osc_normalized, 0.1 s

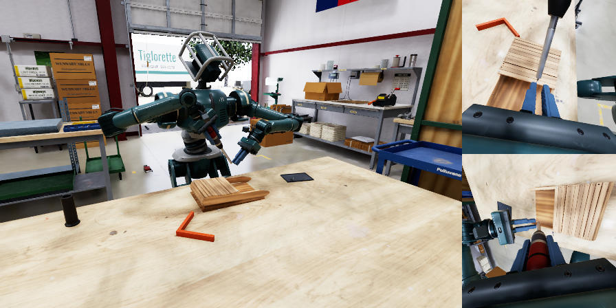R 361 -85 263, -1 54 -84, 16 -83 -54, 30. L 355 19 145, 1 -71 -71, -100 -1 0, 12. Base. Camera 1267 -503 512, -84 46 -30, 48 88 1

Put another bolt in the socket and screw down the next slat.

[0.079, 0.016, 0.004, -0.104, 0.012, -0.011, 1.00, 0.012, -0.020, 0.000, 0.002, -0.026, 0.039, 0.79, 0.000, 0.000, 0.000]
